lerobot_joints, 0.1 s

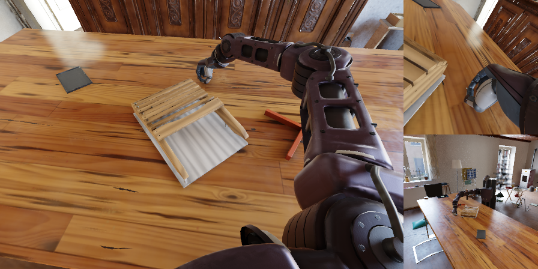R joints 90 47 -104 61 108 -41 1, 645 -268 7, -4 20 -98, 98 19 0, 0, tips 15 34 89, 16 46 91, 6 37 57, -8 35 51, -18 34 46. Torso joints 484. Base. Head -24 53. Camera 119 -33 436, 55 -24 -80, -41 -91 0
{"j1.pos": 90.5, "j2.pos": 46.5, "j3.pos": -104.0, "j4.pos": 61.5, "j5.pos": 108.1, "j6.pos": -40.8, "j7.pos": 1.4, "grip.pos": 0, "thumb_x.pos": 14.8, "thumb_y.pos": 34.1, "thumb_z.pos": 89.3, "index_x.pos": 15.7, "index_y.pos": 45.6, "index_z.pos": 90.8, "middle_x.pos": 5.6, "middle_y.pos": 36.8, "middle_z.pos": 56.8, "ring_x.pos": -8.3, "ring_y.pos": 34.9, "ring_z.pos": 50.6, "little_x.pos": -18.1, "little_y.pos": 33.5, "little_z.pos": 45.8, "t1.pos": 483.5, "forward.pos": 0.0, "left.pos": 0.0, "turn_left.pos": 0.0, "pan.pos": -24.0, "tilt.pos": 53.1}

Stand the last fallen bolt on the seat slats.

{"j1.pos": 92.7, "j2.pos": 47.1, "j3.pos": -103.7, "j4.pos": 62.6, "j5.pos": 107.4, "j6.pos": -42.9, "j7.pos": 2.8, "grip.pos": 0, "thumb_x.pos": 14.9, "thumb_y.pos": 35.5, "thumb_z.pos": 88.5, "index_x.pos": 15.9, "index_y.pos": 44.1, "index_z.pos": 89.6, "middle_x.pos": 5.5, "middle_y.pos": 36.9, "middle_z.pos": 56.1, "ring_x.pos": -8.3, "ring_y.pos": 34.9, "ring_z.pos": 50.7, "little_x.pos": -18.0, "little_y.pos": 33.5, "little_z.pos": 45.8, "t1.pos": 483.6, "forward.pos": 0.1, "left.pos": 0.2, "turn_left.pos": 0.0, "pan.pos": -24.0, "tilt.pos": 53.1}
